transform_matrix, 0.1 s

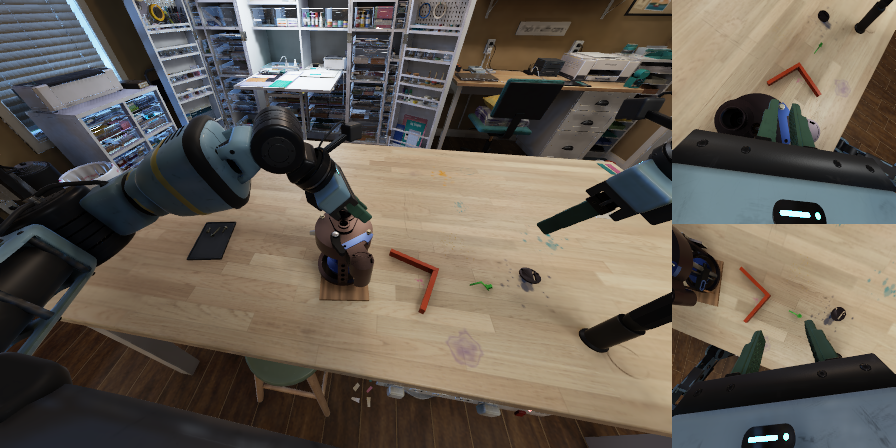R 520 -296 272, 30 21 -93, 57 -82 0, 56. L 541 18 222, 25 -59 -76, -92 -40 1, 17. Base. Head 10 45. Camera 207 13 516, 70 12 -70, 17 -99 0
right matrix: 0.762 0.572 0.304 0.520 0.531 -0.820 0.213 -0.296 0.371 -0.001 -0.929 0.272; gripper: 0.056
left matrix: 0.313 -0.916 0.251 0.541 -0.697 -0.401 -0.595 0.018 0.645 0.011 -0.764 0.222; gripper: 0.017
base: 0.000 0.000 0.000
head: 0.171 0.781

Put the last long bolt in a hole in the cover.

right matrix: 0.762 0.572 0.304 0.520 0.532 -0.820 0.212 -0.295 0.370 0.000 -0.929 0.272
left matrix: 0.313 -0.916 0.252 0.541 -0.696 -0.402 -0.595 0.019 0.646 0.011 -0.763 0.222
base: 0.000 0.011 0.000
